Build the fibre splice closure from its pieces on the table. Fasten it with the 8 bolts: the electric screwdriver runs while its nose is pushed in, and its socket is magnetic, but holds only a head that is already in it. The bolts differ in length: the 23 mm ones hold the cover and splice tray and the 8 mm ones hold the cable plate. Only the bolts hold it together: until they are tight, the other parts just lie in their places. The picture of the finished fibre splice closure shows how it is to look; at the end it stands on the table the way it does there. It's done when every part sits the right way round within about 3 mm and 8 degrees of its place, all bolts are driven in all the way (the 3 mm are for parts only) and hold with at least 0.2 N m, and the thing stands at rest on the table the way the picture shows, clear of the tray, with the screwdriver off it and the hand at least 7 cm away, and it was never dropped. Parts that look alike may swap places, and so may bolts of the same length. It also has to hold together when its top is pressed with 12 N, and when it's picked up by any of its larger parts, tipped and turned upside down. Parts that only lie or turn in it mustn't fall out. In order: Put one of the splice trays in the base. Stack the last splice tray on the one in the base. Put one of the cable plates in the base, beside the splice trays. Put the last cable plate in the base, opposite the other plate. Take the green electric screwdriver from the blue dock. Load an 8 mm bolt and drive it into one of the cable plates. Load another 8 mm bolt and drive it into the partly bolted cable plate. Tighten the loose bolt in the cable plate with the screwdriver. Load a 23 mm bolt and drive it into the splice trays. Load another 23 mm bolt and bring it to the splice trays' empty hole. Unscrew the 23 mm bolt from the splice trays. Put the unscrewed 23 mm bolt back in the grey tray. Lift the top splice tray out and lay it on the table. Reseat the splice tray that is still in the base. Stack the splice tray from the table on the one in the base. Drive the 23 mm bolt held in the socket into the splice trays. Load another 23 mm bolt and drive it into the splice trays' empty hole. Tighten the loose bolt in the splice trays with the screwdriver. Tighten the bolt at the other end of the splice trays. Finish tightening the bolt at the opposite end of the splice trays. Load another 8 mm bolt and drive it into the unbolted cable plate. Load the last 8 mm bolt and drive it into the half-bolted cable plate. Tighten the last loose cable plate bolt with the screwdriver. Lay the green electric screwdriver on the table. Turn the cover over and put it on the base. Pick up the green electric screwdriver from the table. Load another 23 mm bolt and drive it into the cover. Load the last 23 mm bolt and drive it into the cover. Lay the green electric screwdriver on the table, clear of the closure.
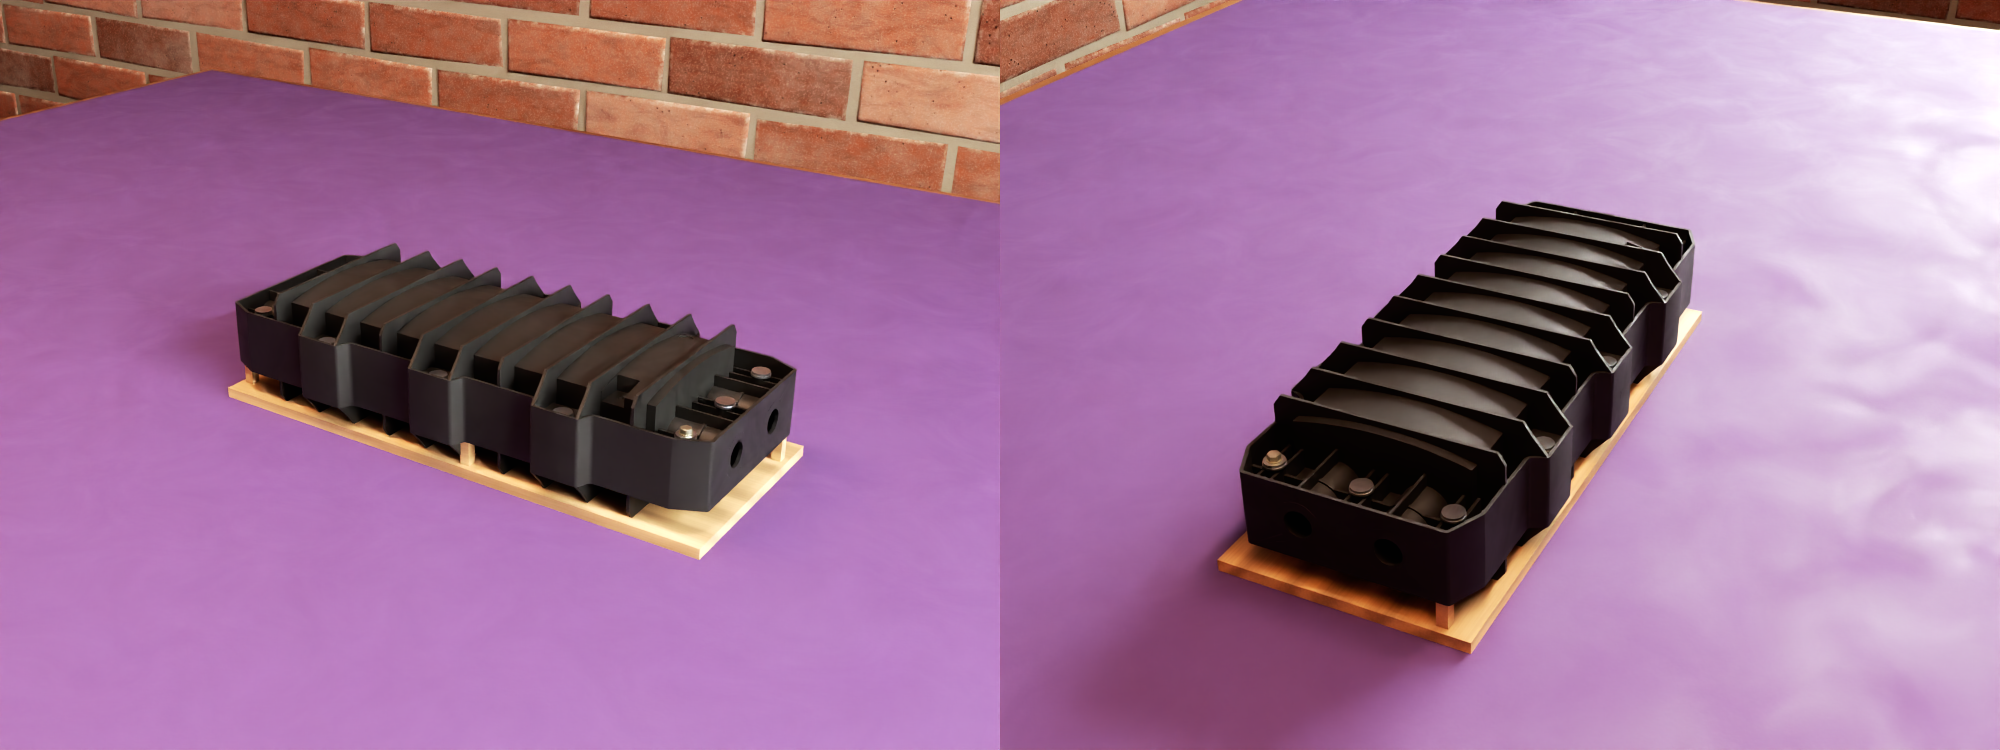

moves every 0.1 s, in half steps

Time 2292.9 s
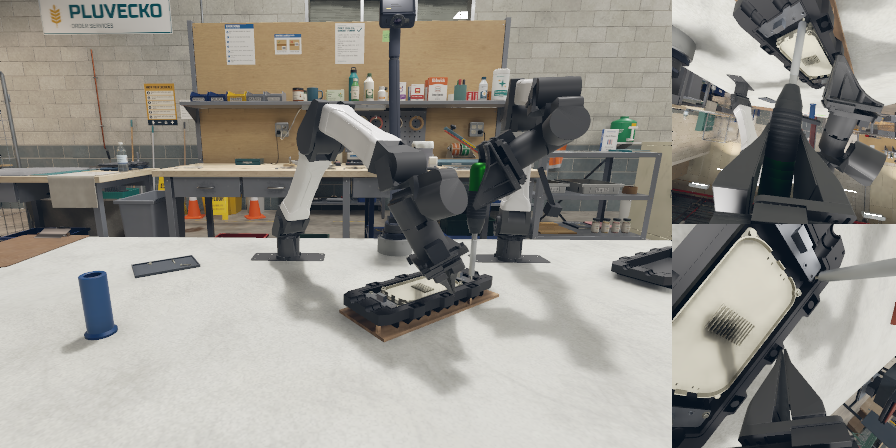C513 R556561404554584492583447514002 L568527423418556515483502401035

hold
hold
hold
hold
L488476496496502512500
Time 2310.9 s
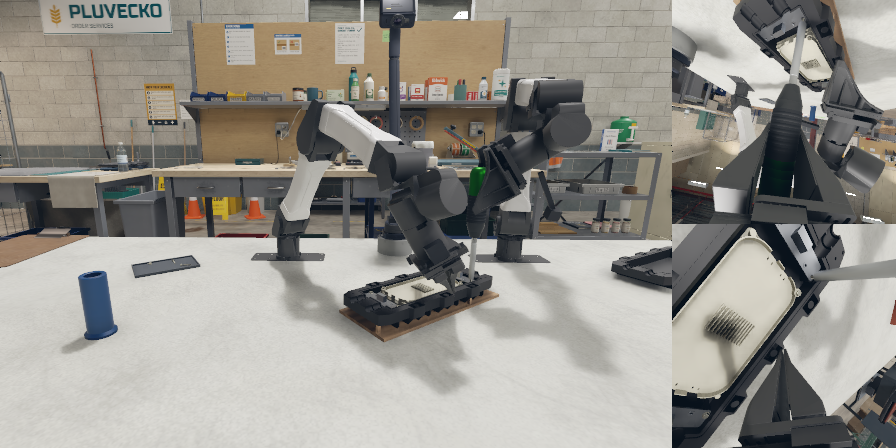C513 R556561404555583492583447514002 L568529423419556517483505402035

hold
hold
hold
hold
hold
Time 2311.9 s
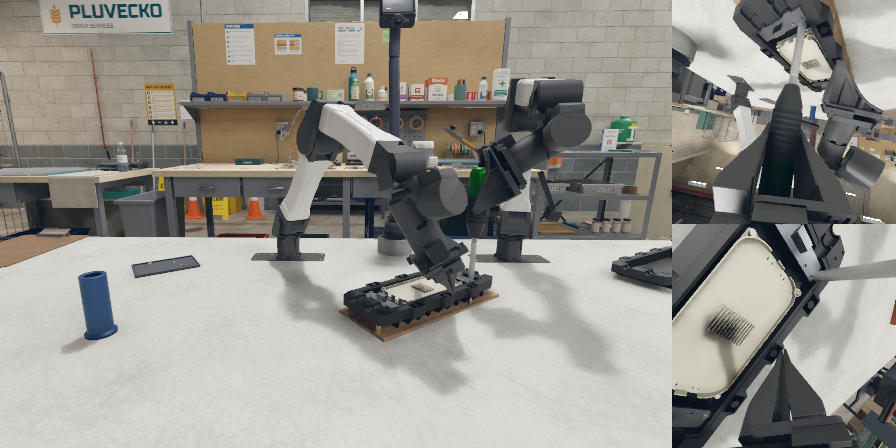C513 R556561404555583492583447514002 L568529423419556517483505402035

hold
hold
hold
hold
hold
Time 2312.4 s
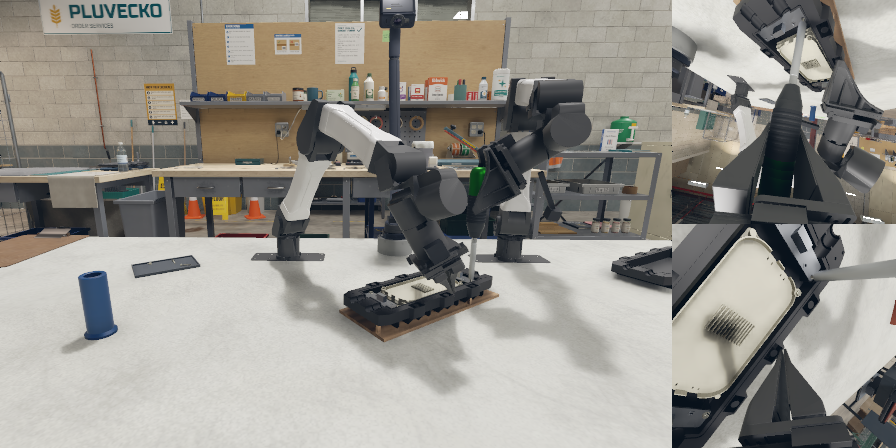C513 R556561404555583492583447514002 L568529423419556517483505402035

hold
hold
hold
hold
hold
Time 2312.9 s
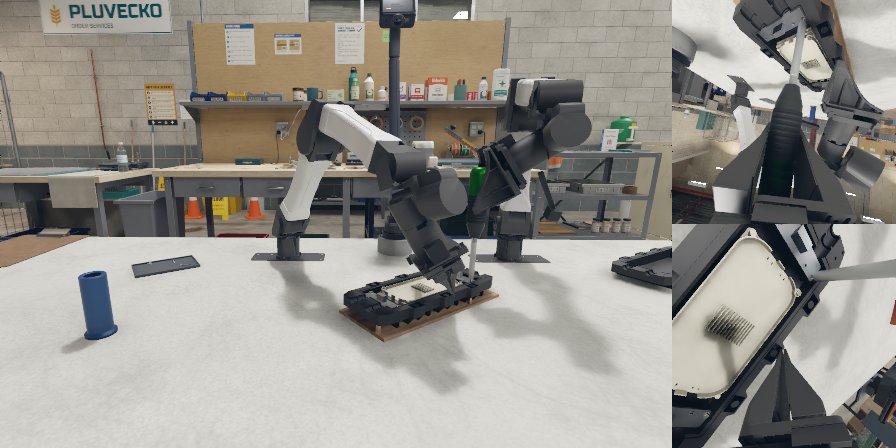C513 R556561404555583492583447514002 L568529423419556517483505402035

L490508492502502504500
hold
hold
hold
hold
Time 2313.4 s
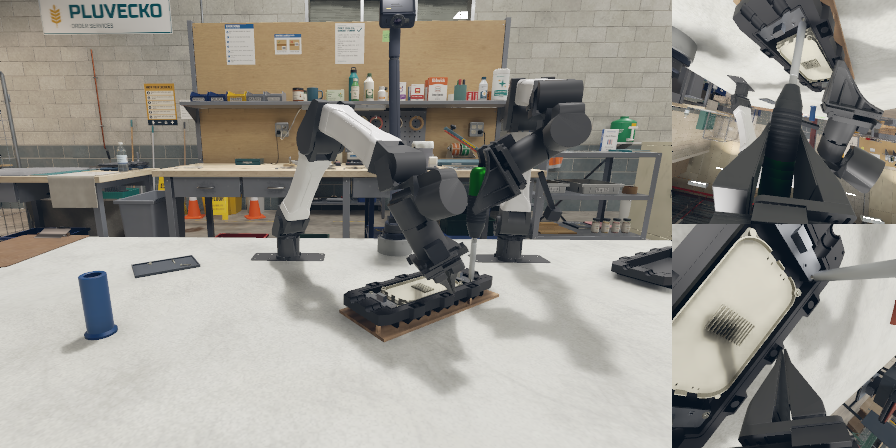C513 R556561404555583492583447514002 L568529423419556517483505402035

hold
hold
hold
hold
hold
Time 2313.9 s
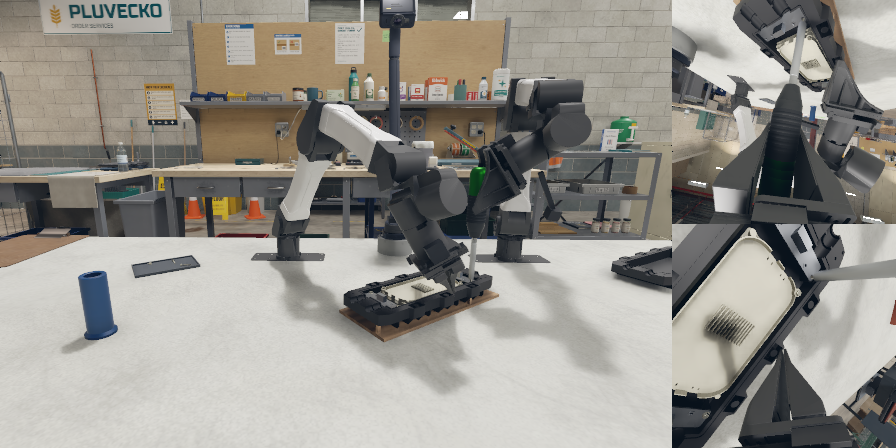C513 R556561404555583492583447514002 L568529423419556517483505402035

hold
hold
hold
L488494496498502506500
L488468502490502512500
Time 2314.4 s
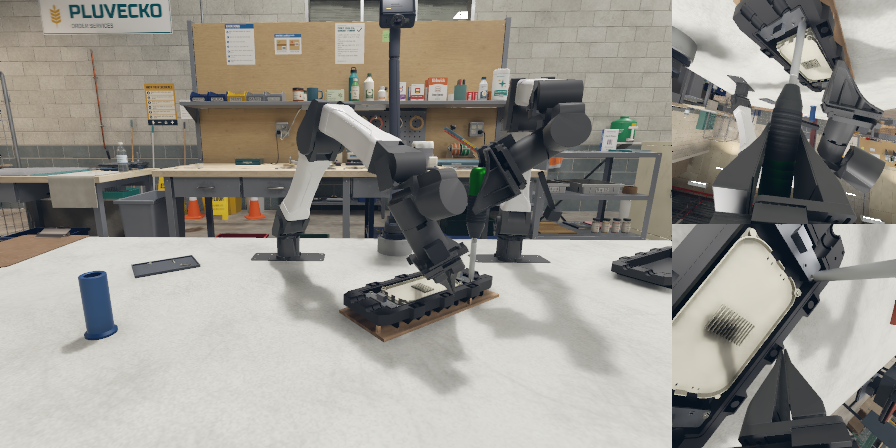C513 R556561404555583492583447514002 L568529423419556517483505402035

L486452506488500514500
L486450508490498514500
hold
L486456504490500514500
L486468500492502512500
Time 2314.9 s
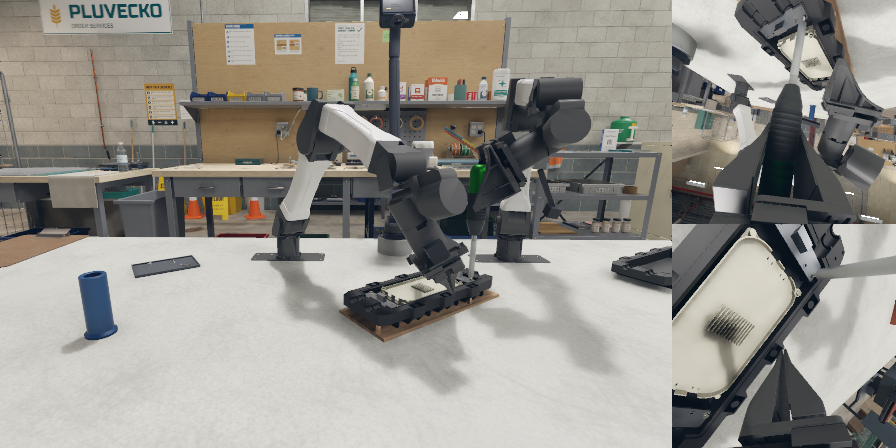C513 R556561404555583493583447514002 L568527423418556516484505401035

L486490494498502510500
L486502492504502508500
L488508490504502506500
L490510490506502504500
L490508492
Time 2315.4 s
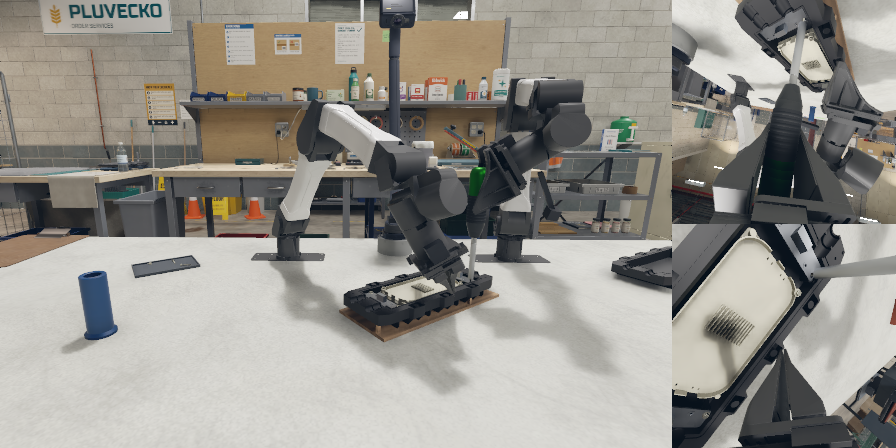C513 R556561404555583493583447514002 L568529423419556517484507402035

L492504494
hold
hold
hold
hold
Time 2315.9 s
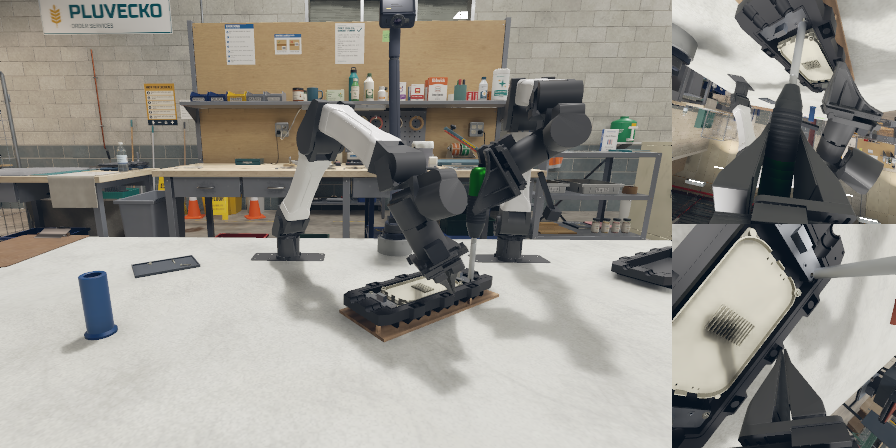C513 R556561404555583493583447514002 L568529423419556517484507402035

hold
hold
hold
hold
hold
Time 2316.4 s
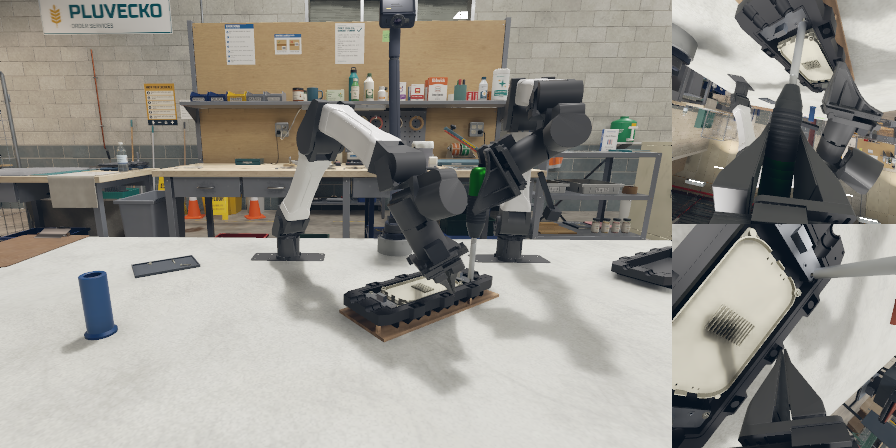C513 R556561404555583493583447514002 L568529423419556517484507402035

hold
hold
hold
hold
hold
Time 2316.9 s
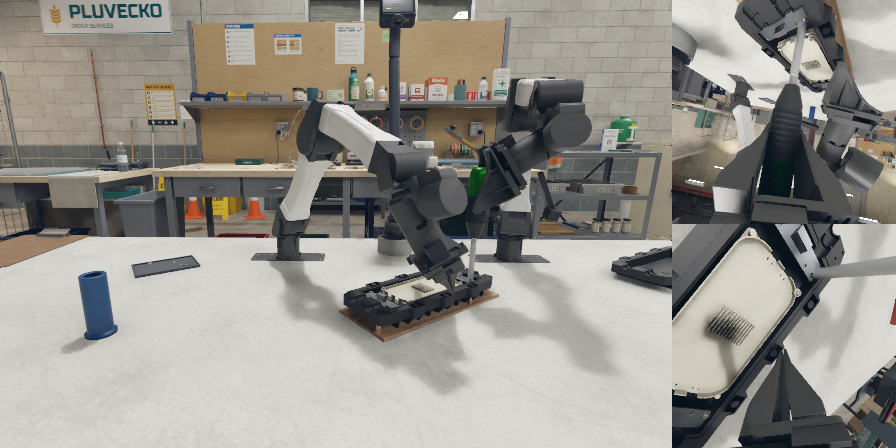C513 R556561404555583493583447514002 L568529423419556517484507402035

hold
hold
hold
hold
hold
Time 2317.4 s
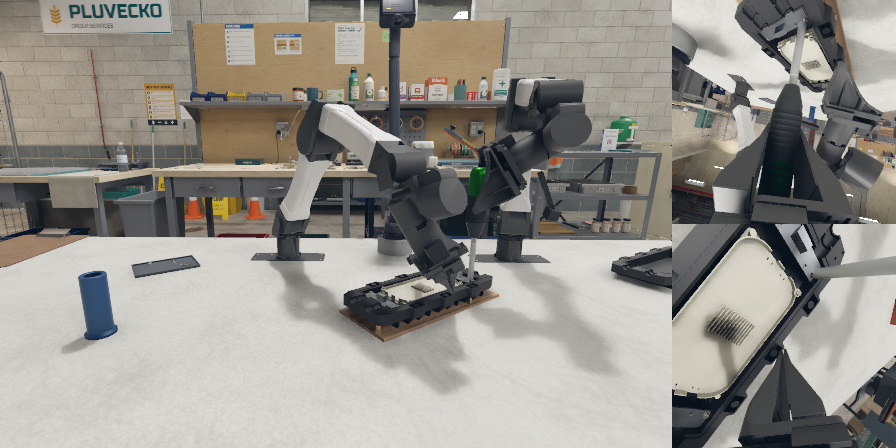C513 R556561404555583493583447514002 L568529423419556517484507402035

hold
hold
hold
hold
hold
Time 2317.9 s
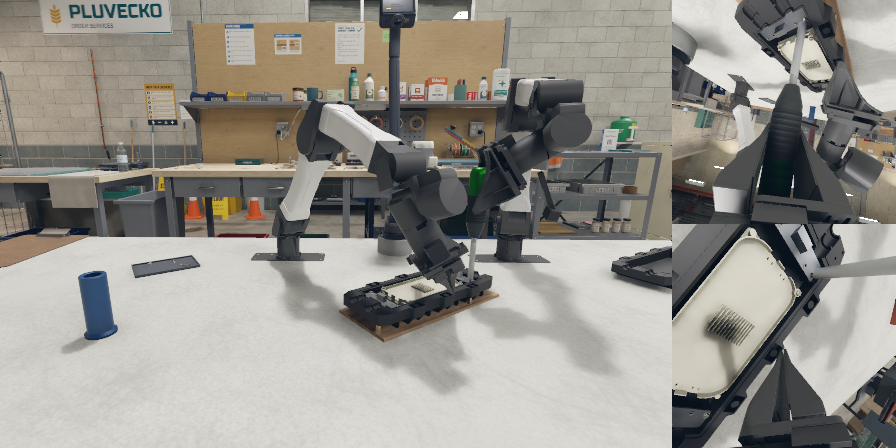C513 R556561404555583493583447514002 L568529423419556517484507402035

hold
hold
hold
hold
hold
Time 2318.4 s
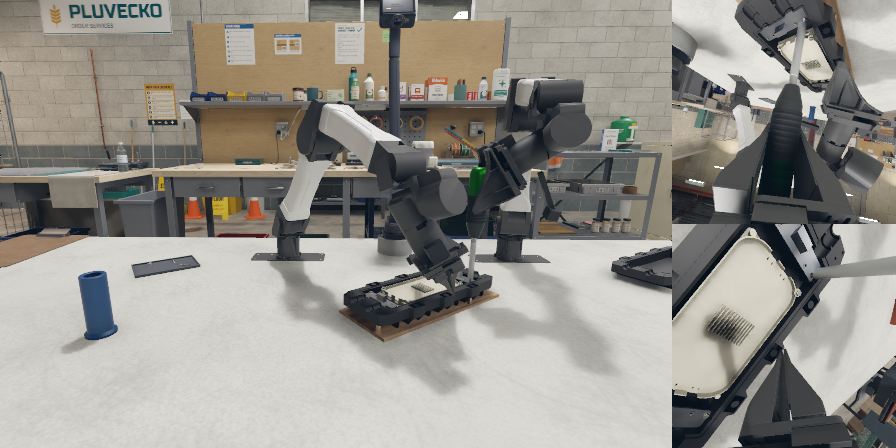C513 R556561404555583493583447514002 L568529423419556517484507402035

hold
hold
hold
hold
hold
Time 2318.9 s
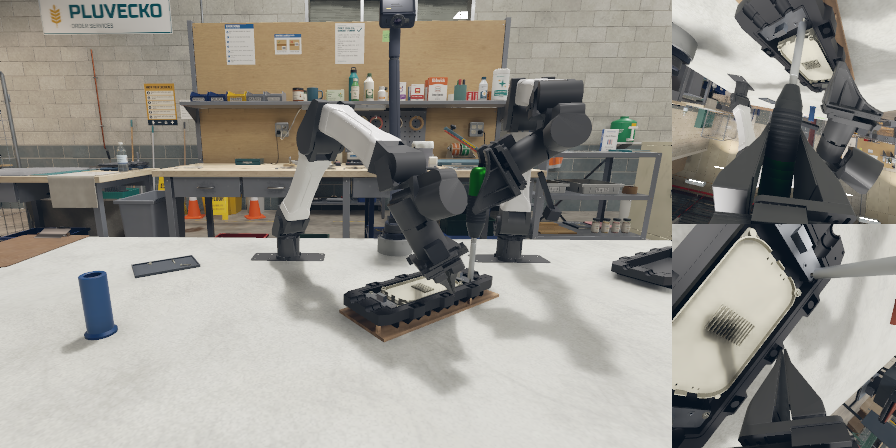C513 R556561404555583493583447514002 L568529423419556517484507402035

hold
hold
hold
hold
hold
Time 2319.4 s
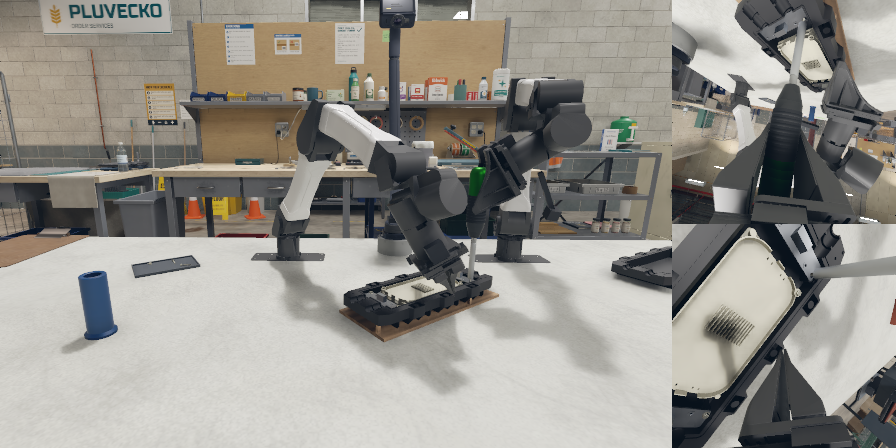C513 R556561404555583493583447514002 L568529423419556517484507402035

hold
hold
hold
hold
hold
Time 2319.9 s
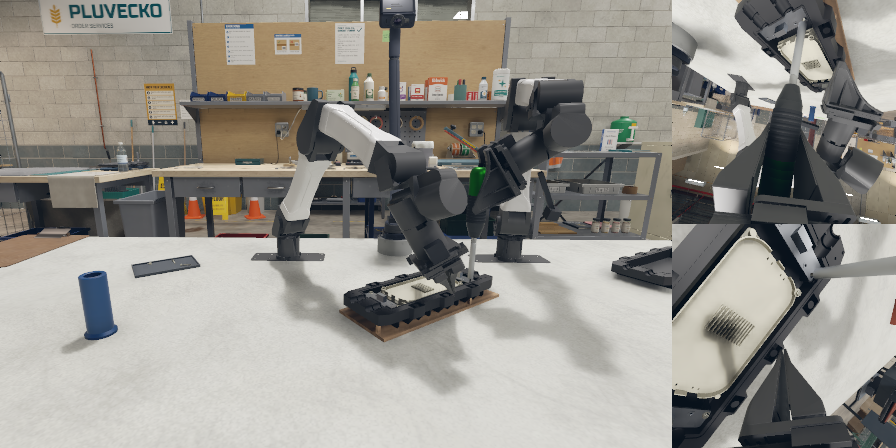C513 R556561404555583493583447514002 L568529423419556517484507402035

hold
hold
hold
hold
hold
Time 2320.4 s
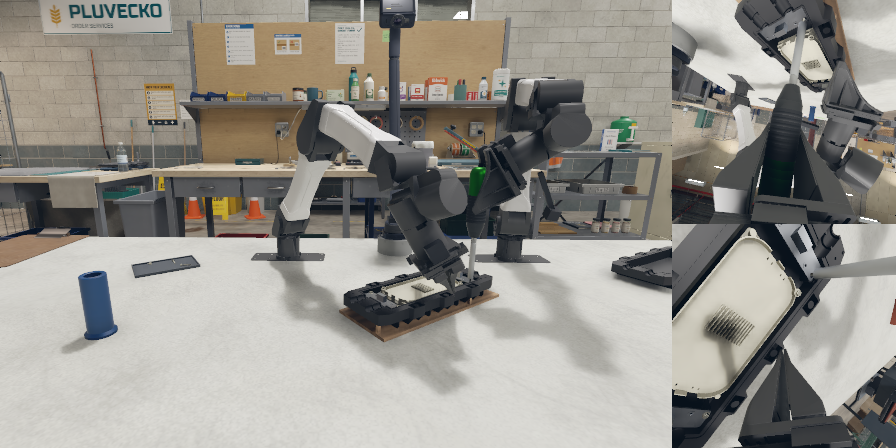C513 R556561404555583493583447514002 L568529423419556517484507402035

hold
hold
hold
hold
hold
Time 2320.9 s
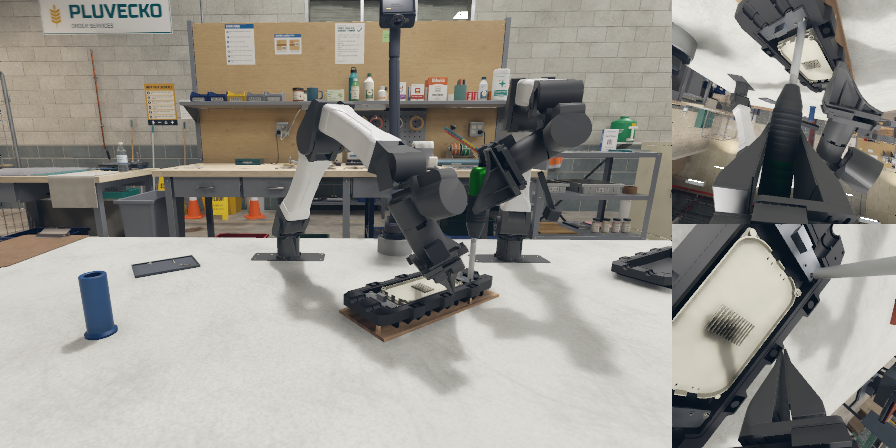C513 R556561404555583493583447514002 L568529423419556517484507402035

hold
hold
hold
hold
hold
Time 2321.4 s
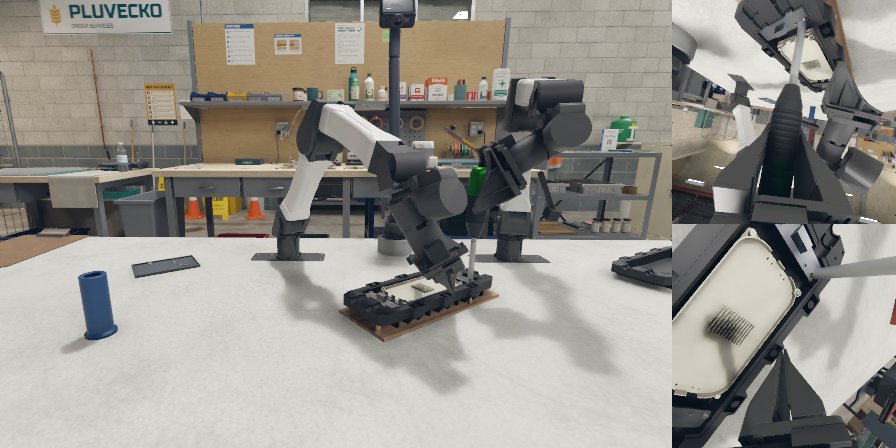C513 R556561404555583493583447514002 L568529423419556517484507402035

hold
hold
hold
hold
hold
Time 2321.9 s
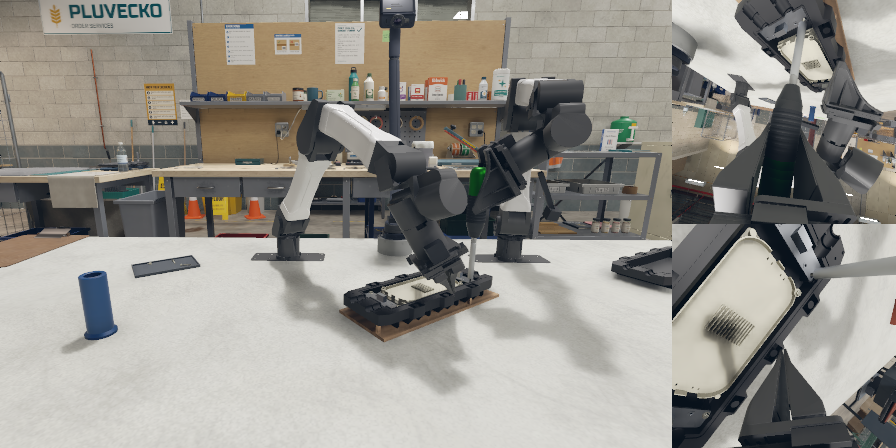C513 R556561404555583493583447514002 L568529423419556517484507402035

hold
hold
hold
hold
hold
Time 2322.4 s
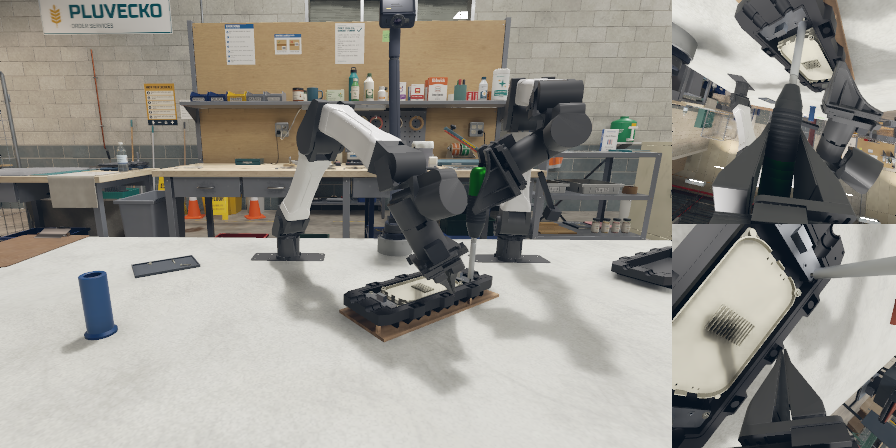C513 R556561404555583493583447514002 L568529423419556517484507402035

hold
hold
hold
hold
hold
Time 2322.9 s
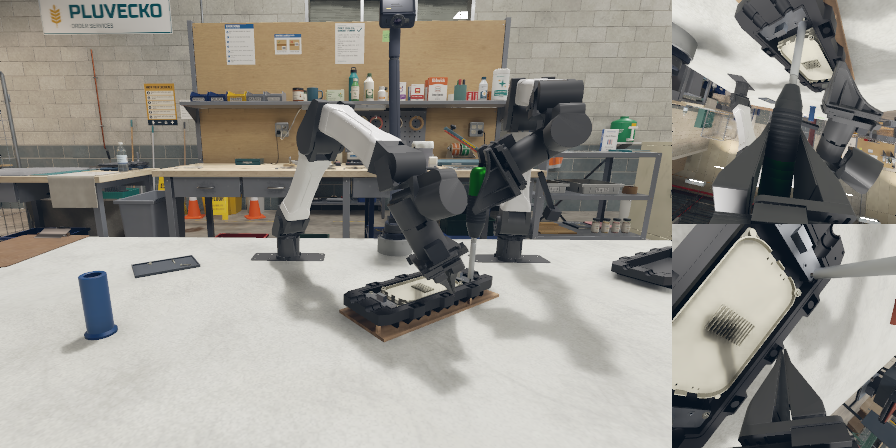C513 R556561404555583493583447514002 L568529423419556517484507402035

hold
hold
hold
hold
L492498496500502506500
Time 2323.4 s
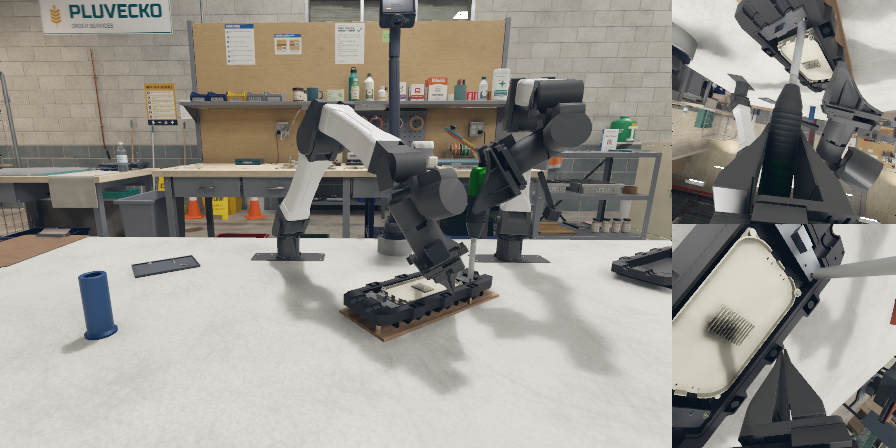C513 R556561404555583493583447514002 L568529423419556517484507402035

L490474502492502510500
L492454506484502512500
L494454502478504510500
L496458498476506508500
L494458500480504510500
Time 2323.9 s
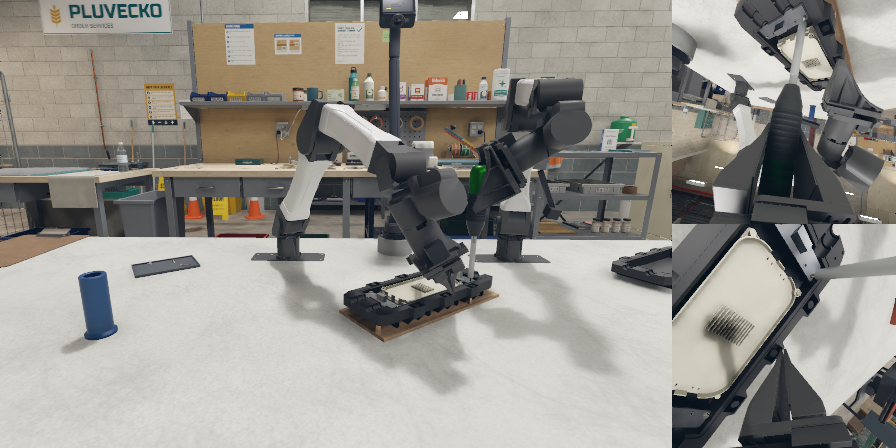C513 R556561404555583493583446514002 L568528423418556516484505401035

L490464500488502512500
L488482496498502510500
L486498492504502508500
L488506492506502506500
L488510492
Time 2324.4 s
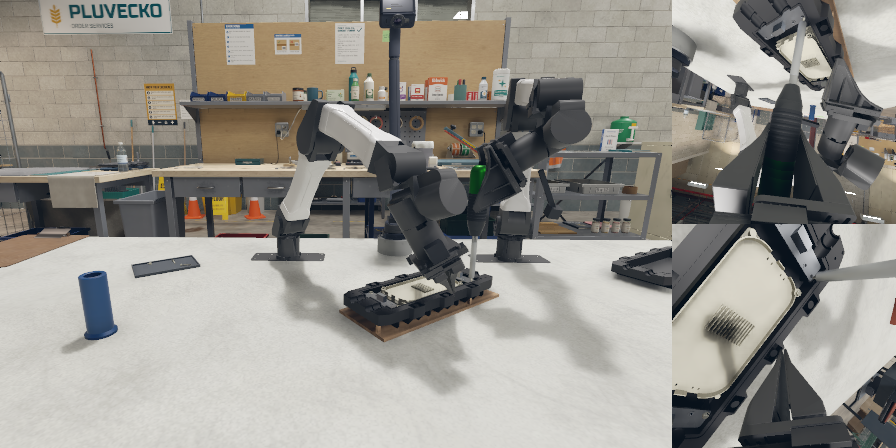C513 R556561404555583493583446514002 L568528423419556516483504401035

L490506492504500504500
L492504494
hold
hold
hold
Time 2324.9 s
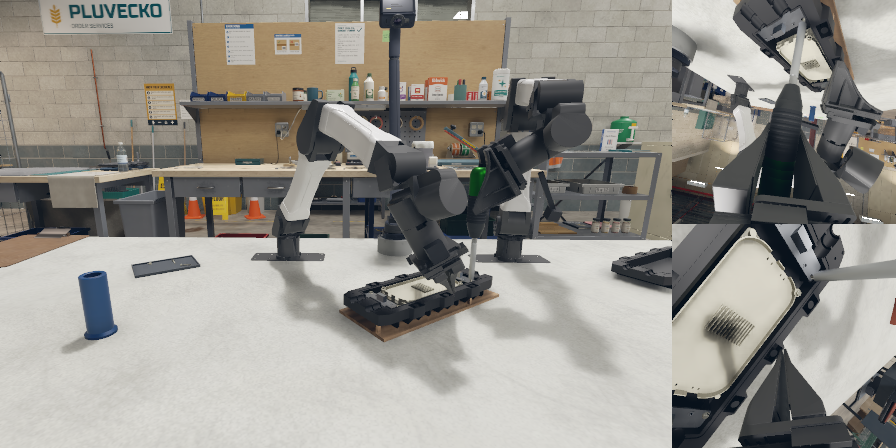C513 R556561404555583493583446514002 L568529422419556517483506402035

hold
hold
hold
hold
hold
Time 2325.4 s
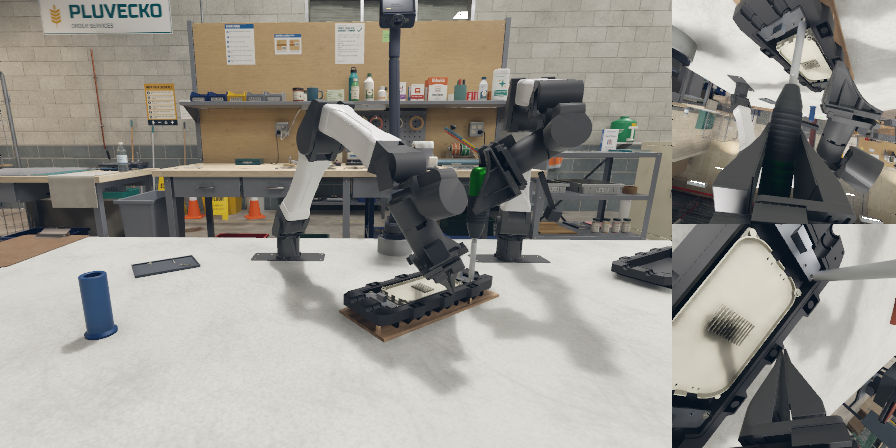C513 R556561404555583493583446514002 L568529422419556517483506402035

hold
hold
hold
hold
hold
